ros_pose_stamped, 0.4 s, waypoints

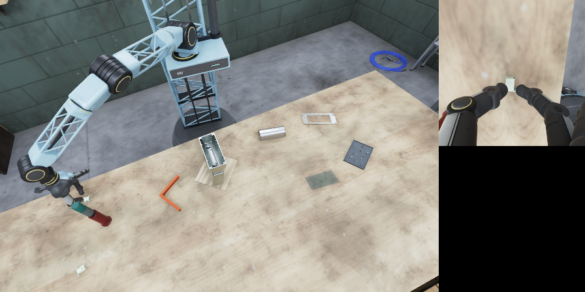R 674 -665 50, 0 0 -100, -100 -4 0, 13, tips 0 -19 176, 30 125 157, 0 17 178, -30 125 157. Base. Camera 1227 -1 970, -57 5 -82, 23 97 -10
pose: {position: {x: 0.6736, y: -0.6649, z: 0.0503}, orientation: {x: -0.720, y: 0.694, z: 0.001, w: 0.001}}
gripper: {position: 0.0131}
thumb: {thumb_x: 0.0000, thumb_y: -0.0193, thumb_z: 0.1759}
index: {index_x: 0.0303, index_y: 0.1246, index_z: 0.1571}
middle: {middle_x: 0.0000, middle_y: 0.0171, middle_z: 0.1783}
ring: {ring_x: -0.0303, ring_y: 0.1246, ring_z: 0.1571}
base: {forward: 0.0000, left: 0.0000, turn_left: 0.000}

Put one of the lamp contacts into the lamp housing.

pose: {position: {x: 0.6750, y: -0.6651, z: 0.0315}, orientation: {x: -0.720, y: 0.694, z: 0.001, w: 0.001}}
gripper: {position: 0.0142}
thumb: {thumb_x: 0.0000, thumb_y: -0.0202, thumb_z: 0.1764}
index: {index_x: 0.0303, index_y: 0.1251, index_z: 0.1569}
middle: {middle_x: 0.0000, middle_y: 0.0174, middle_z: 0.1784}
ring: {ring_x: -0.0303, ring_y: 0.1251, ring_z: 0.1569}
